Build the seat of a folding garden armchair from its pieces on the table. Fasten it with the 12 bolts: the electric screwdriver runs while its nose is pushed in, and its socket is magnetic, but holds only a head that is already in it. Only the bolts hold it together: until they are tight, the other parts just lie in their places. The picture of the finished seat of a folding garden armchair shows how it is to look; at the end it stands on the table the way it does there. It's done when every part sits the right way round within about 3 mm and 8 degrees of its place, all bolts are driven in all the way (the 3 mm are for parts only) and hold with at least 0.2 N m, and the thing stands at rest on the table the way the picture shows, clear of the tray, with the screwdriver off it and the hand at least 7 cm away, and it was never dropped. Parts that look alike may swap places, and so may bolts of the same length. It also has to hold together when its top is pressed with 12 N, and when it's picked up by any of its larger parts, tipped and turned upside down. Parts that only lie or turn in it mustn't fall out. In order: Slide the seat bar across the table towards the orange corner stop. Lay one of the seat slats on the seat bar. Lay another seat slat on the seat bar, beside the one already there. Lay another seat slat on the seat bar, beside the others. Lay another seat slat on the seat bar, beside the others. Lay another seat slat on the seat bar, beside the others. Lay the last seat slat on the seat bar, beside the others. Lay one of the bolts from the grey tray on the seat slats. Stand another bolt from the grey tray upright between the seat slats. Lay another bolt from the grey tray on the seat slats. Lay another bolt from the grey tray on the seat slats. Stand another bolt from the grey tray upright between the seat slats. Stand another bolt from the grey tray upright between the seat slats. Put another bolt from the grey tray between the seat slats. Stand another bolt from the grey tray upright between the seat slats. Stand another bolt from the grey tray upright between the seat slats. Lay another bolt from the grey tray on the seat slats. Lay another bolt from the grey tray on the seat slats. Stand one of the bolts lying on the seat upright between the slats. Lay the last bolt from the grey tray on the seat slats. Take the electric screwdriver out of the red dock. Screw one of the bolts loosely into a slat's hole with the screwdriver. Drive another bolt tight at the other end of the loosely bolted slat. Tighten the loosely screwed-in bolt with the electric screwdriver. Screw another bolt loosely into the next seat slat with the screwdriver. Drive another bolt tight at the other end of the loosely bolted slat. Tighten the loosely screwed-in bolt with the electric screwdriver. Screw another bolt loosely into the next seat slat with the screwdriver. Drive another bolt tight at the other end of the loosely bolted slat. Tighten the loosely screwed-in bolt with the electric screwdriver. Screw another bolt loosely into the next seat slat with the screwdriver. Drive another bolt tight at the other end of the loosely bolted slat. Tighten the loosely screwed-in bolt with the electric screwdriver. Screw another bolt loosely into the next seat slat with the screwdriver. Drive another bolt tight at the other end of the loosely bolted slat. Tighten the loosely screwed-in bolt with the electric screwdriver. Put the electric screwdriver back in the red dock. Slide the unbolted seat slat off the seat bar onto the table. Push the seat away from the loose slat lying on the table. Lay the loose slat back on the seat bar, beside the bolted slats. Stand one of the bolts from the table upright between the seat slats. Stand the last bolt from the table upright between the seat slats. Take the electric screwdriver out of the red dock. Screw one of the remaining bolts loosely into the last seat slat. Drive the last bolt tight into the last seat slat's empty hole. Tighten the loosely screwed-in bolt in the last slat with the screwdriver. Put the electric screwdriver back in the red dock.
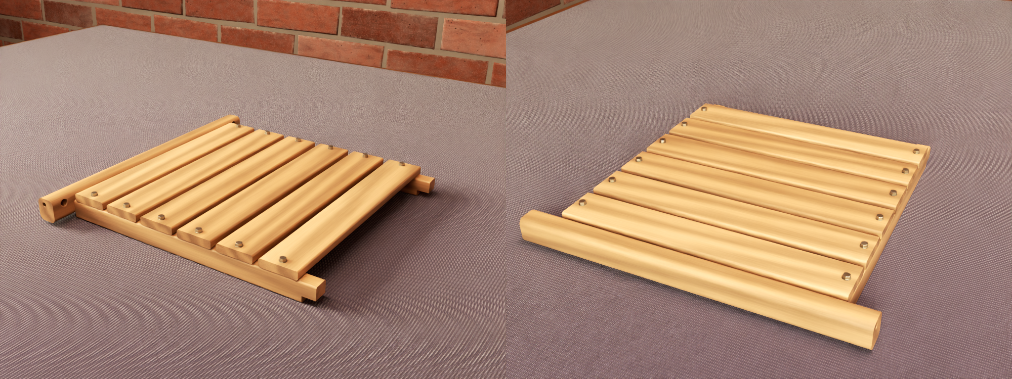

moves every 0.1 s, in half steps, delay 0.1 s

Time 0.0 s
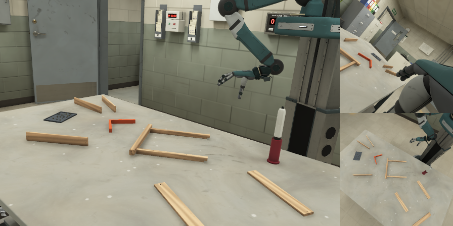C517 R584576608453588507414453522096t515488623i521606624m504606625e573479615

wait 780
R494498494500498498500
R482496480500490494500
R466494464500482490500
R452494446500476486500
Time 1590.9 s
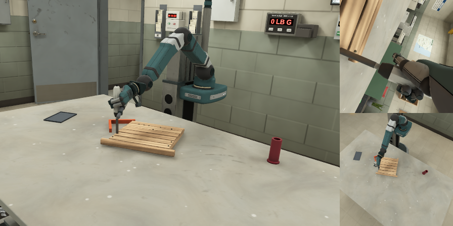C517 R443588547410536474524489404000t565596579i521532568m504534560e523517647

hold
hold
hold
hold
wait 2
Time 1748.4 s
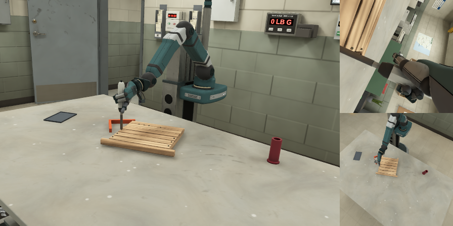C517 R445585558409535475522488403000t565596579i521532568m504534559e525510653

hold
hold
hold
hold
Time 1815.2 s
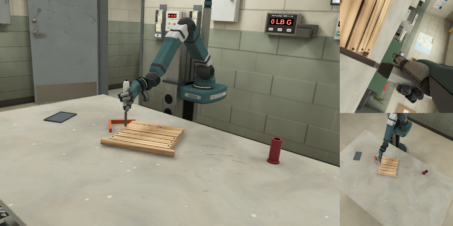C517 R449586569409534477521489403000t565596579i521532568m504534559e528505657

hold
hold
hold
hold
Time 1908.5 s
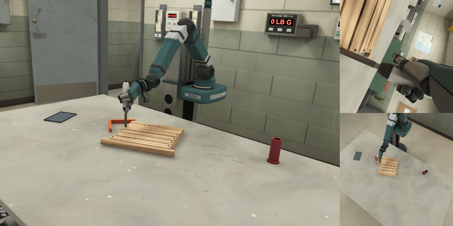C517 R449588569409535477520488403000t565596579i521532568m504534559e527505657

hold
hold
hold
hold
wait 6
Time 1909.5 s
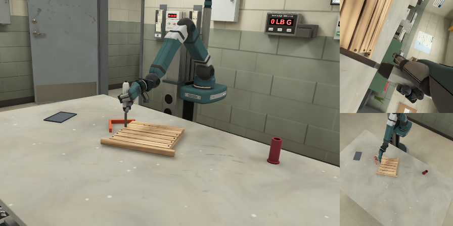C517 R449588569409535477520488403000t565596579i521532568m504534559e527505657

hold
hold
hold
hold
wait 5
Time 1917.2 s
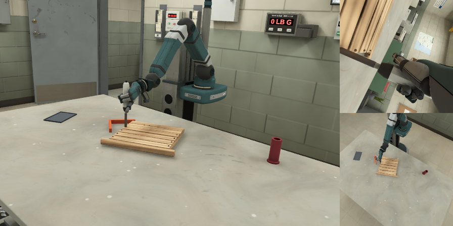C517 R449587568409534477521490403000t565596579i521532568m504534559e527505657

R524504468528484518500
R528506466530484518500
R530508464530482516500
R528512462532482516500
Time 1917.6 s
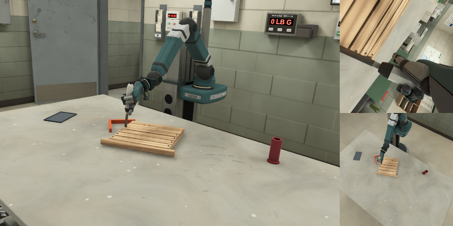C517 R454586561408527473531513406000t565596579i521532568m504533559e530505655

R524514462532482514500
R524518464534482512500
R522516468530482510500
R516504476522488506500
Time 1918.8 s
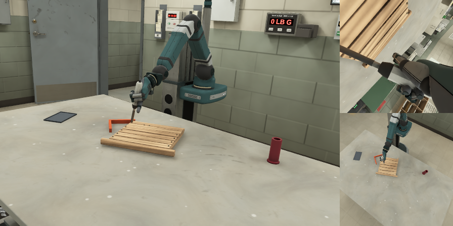C517 R463581564409528470535515407000t565596579i522532568m504534559e536498661

R530490564470512482500
R524498554474510484500
R516508540480508488500
R508510522490504492500
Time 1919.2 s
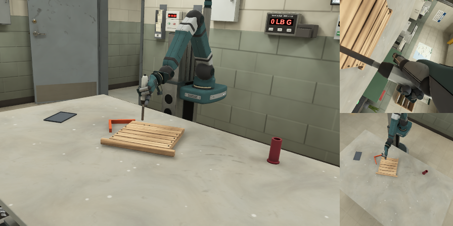C517 R469580576410533471528492404000t565596579i522532568m504534559e539494667

R502510510
R500508502
R500508500500500500500
R500504500
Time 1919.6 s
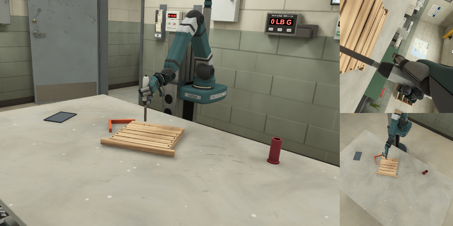C517 R470582578411534471527488404000t565596579i522532568m504534559e538495666

R500504500
hold
hold
hold
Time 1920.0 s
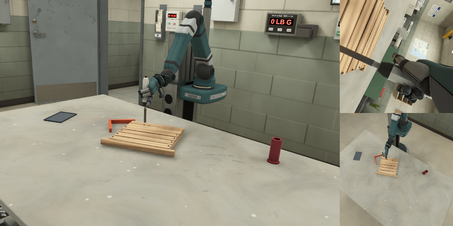C517 R470583578411534471527488404000t565596579i522532568m504534559e538495666

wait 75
R500500502
R498502504
R498504504
R498504502
R498504500
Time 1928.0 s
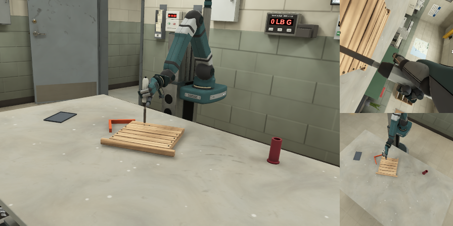C517 R470584579410534471526488404000t565596579i522532568m504534559e538495665

R500504500
R500504500
R500504500
R500502500
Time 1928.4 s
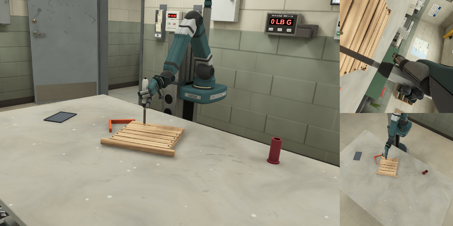C517 R469585579410534471526488404000t565596579i522532568m504534559e537496665

R500502500
hold
hold
R502498500
hold
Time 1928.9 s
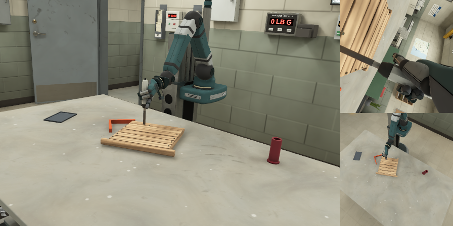C517 R469585578410534471526488404000t565596579i522532568m504534559e537496664

hold
hold
hold
R500500500
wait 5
R500500502
hold
R500502502500500498500
R500504502
hold
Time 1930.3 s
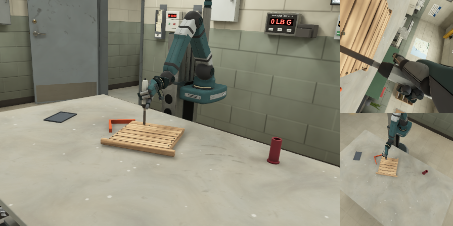C517 R469586579410534471526488404000t565596579i522532568m504534559e537496664

hold
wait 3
R500500500
R498498498
hold
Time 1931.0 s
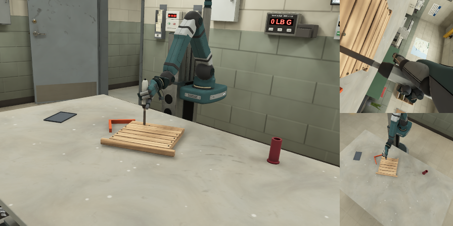C517 R469586579411535472526488404000t565596579i522532568m504534559e537496664

hold
R500496500
hold
R500498500500500500500
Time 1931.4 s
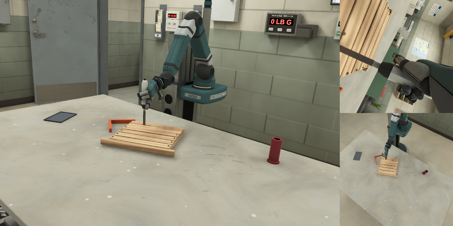C517 R469586579411534472526488404000t565596579i522532568m504534559e536496664

hold
hold
R502500498
hold
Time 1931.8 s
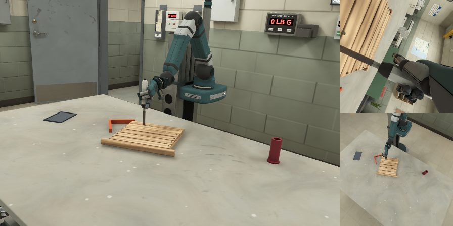C517 R469586579410534472526488404000t565596579i522532568m504534559e536496664

hold
hold
hold
hold
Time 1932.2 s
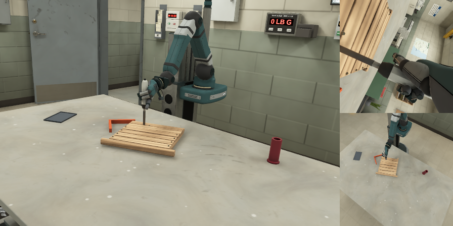C517 R469586578410534471526488404000t565596579i522532568m504534559e536496664

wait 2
R500502500
R500506498
R500512500
hold
R500504502
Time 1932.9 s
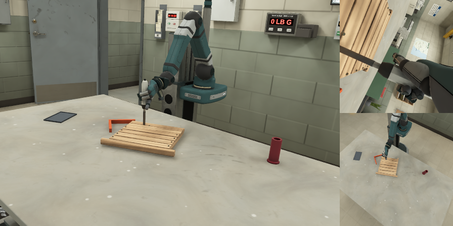C517 R469587578411534471526488404000t565596579i521532568m504534559e536497663

R500498500
R500498500
hold
hold
hold
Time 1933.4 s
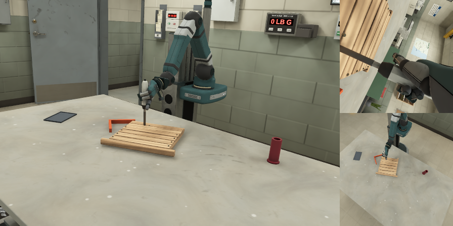C517 R469587578411534471526488404000t565596579i521532568m504534559e536497664

hold
hold
hold
R500500500
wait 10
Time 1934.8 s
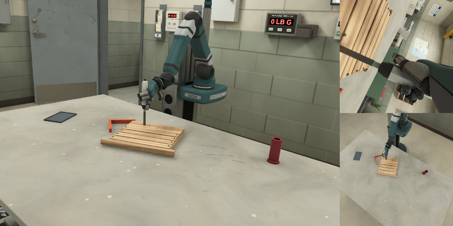C517 R469587578411535471526488404000t565596579i521532568m504534559e536497664

hold
hold
hold
hold
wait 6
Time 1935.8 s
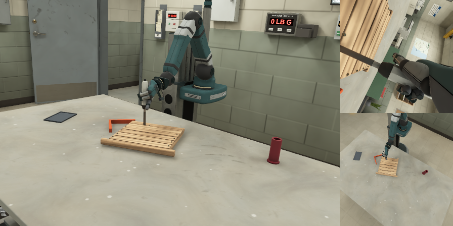C517 R469587578411535471526488404000t565596579i521532568m504534559e536497664

hold
hold
hold
hold
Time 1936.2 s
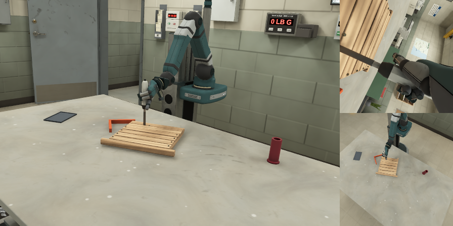C517 R469587578411535471526488404000t565596579i521532568m504534559e536497664

hold
hold
hold
hold
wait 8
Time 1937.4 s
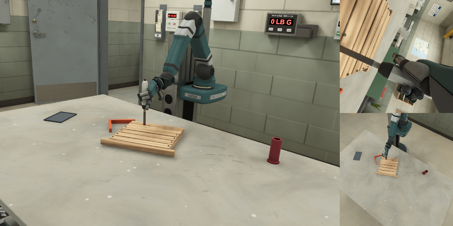C517 R469587578411535471526488404000t565596579i521532568m504534559e536497664

hold
hold
hold
hold
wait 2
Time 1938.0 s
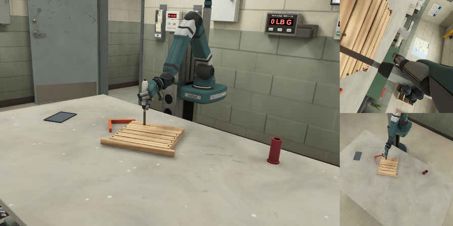C517 R469587578411535471526488404000t565596579i521532568m504534559e536497664

hold
hold
hold
hold
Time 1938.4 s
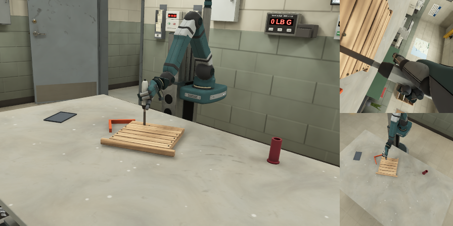C517 R469587578411535471526488404000t565596579i521532568m504534559e536497664

hold
hold
hold
hold
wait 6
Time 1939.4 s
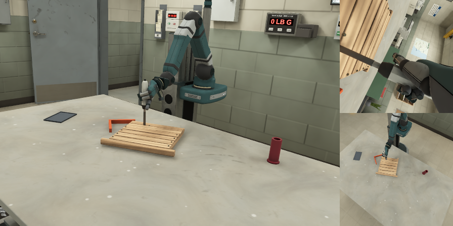C517 R469587578411535471526488404000t565596579i521532568m504534559e536497664

hold
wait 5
R500496500
R500478500
R502460500
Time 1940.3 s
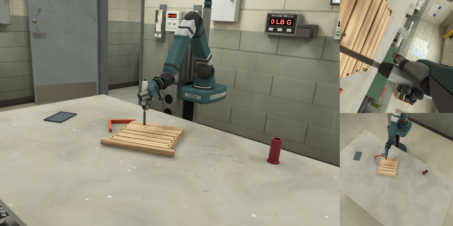C517 R469587578411535471526488404000t565596579i522532568m504534559e536497664

R516452496500496500500
R534460486500494500500
R558474474500488500500
R576488464500484500500
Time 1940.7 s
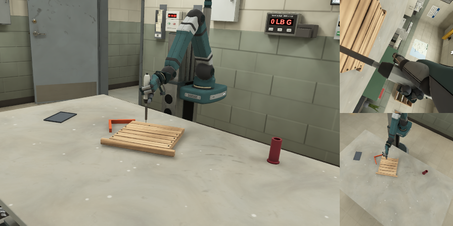C517 R472579577411534469528489405000t565596579i522532568m504534559e540493668

R586496460502482500500
R586498458502482500500
R588498460500482498500
R590498458500482498500
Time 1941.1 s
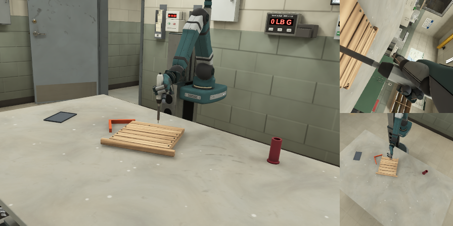C517 R491577568416534458541489409000t565596579i522532568m504534559e547492667

R588498458502482500500
R582502458502482500500
R568510466502486500500
R550514476500490500500
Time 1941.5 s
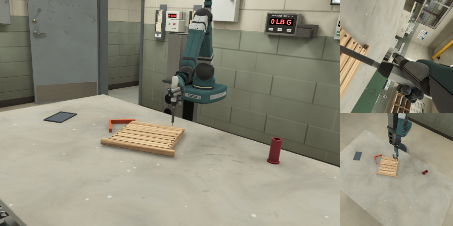C517 R505577561421534449551490414000t565596579i522532568m504534559e550492666

R528512486500494500500
R512510494
R504508498
R504506500
